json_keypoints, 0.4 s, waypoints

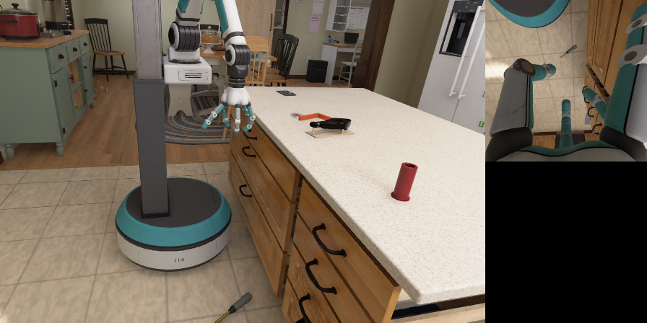R 203 -416 805, 0 0 -100, 51 -86 0, 64, tips 0 -40 147, 113 -36 129, 24 32 147, -23 32 147, -112 -36 129. Base. Camera -65 -1516 1184, 25 88 -41, 97 -24 6
{"arm": {"points": [202.5, -415.3, 924.7, 181.4, -379.5, 804.6, 224.5, -451.6, 804.9], "thumb": [0.0, -39.9, 146.5], "index": [112.6, -36.3, 129.4], "middle": [23.8, 32.5, 146.9], "ring": [-23.3, 32.4, 146.6], "little": [-112.3, -36.4, 129.4]}, "base": [0.0, 0.0, 0.000]}

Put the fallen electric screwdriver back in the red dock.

{"arm": {"points": [202.5, -415.1, 827.2, 181.5, -379.3, 707.0, 224.7, -451.4, 707.4], "thumb": [0.0, -39.8, 146.6], "index": [113.3, -36.8, 128.6], "middle": [23.4, 33.1, 146.4], "ring": [-23.3, 32.2, 146.6], "little": [-112.9, -36.7, 129.9]}, "base": [0.0, 0.1, 0.000]}
